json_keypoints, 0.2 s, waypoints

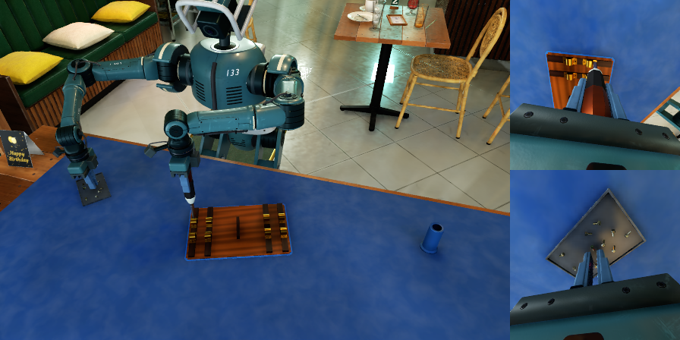R 456 -364 785, -2 7 -100, -96 -29 0, 9. L 494 50 925, 0 0 -100, -97 -24 0, 30. Base. Camera 1201 518 1663, -72 -26 -64, -32 95 -3
{"right": {"points": [458.7, -372.5, 904.3, 470.4, -360.2, 784.7, 442.5, -368.6, 784.6]}, "left": {"points": [494.2, 50.1, 1045.1, 469.7, 44.0, 925.1, 518.7, 55.9, 925.1]}, "base": [0.0, 0.0, 0.000]}

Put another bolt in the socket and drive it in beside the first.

{"right": {"points": [459.0, -372.1, 904.3, 471.7, -360.6, 784.6, 442.9, -367.2, 784.6]}, "left": {"points": [493.9, 50.0, 1046.1, 484.4, 47.6, 926.1, 503.9, 52.3, 926.1]}}
